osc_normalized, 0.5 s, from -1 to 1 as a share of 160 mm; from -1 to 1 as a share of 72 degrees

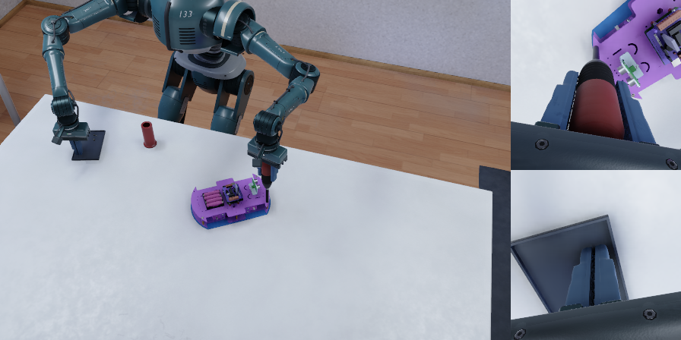R 547 -157 15, 0 0 -100, 46 -89 0, 2. L 443 546 169, 0 2 -100, -9 -100 -2, 35. Base. Camera 1404 1029 1378, -59 -32 -74, -48 88 0

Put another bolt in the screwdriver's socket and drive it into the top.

[0.000, 0.000, 0.000, 0.000, 0.000, 0.000, 1.00, 0.000, 0.000, 0.000, 0.000, 0.000, 0.000, 1.00, 0.000, 0.000, 0.000]
